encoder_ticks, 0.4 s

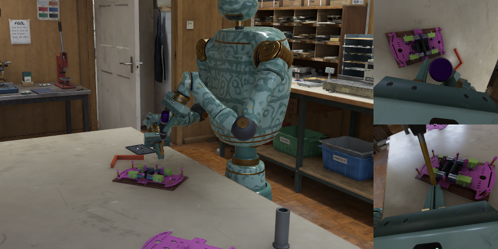R joints 3 11 -13 100 87 -80 133, 399 -55 66, 22 83 -51, 97 -26 0, 2. L joints 41 17 -53 123 69 -124 126, 425 20 210, 44 -26 -86, 19 -91 37, 32. Torso joints 365. Base. Camera 1201 1593 626, -48 -85 -23, -87 49 1
2085,2176,1900,3184,3041,1141,3562,2,2516,2241,1439,3448,2834,632,3485,32,365,0,0,2048

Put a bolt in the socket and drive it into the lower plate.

2085,2175,1900,3185,3047,1142,3560,0,2509,2240,1432,3445,2813,645,3478,22,365,0,0,2048
